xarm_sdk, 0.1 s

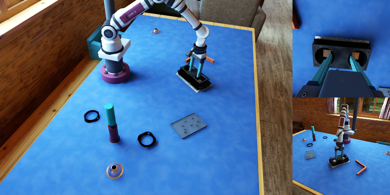R 448 100 58, 0 -1 -100, 77 -64 0, 54. Camera 486 -901 814, -22 67 -71, 95 31 0
arm.set_servo_cartesian([448.1, 100.2, 57.9, 179.8, 0.3, 49.9])
arm.set_gripper_position(572)

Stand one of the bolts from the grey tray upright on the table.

arm.set_servo_cartesian([448.1, 100.2, 71.4, 179.8, 0.4, 49.9])
